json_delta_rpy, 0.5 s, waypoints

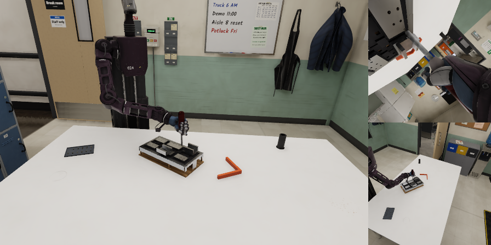R 585 108 176, 100 -4 -9, 2 97 -24, 0, tips 31 52 87, 16 28 63, 5 28 64, -7 22 61, -18 23 61. Base. Camera 1461 -366 671, -81 43 -41, 46 89 2

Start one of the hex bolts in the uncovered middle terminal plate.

{"arm": {"position": {"x": 1.2, "y": 1.8, "z": 4.8}, "rotation": {"roll": -0.8, "pitch": 0.8, "yaw": 0.0}, "thumb": {"thumb_x": -2.4, "thumb_y": 9.4, "thumb_z": -5.7}, "index": {"index_x": 2.0, "index_y": 11.0, "index_z": -17.0}, "middle": {"middle_x": 1.0, "middle_y": 7.4, "middle_z": -22.8}, "ring": {"ring_x": -1.0, "ring_y": 12.0, "ring_z": -19.0}, "little": {"little_x": -1.6, "little_y": 10.9, "little_z": -23.6}}}
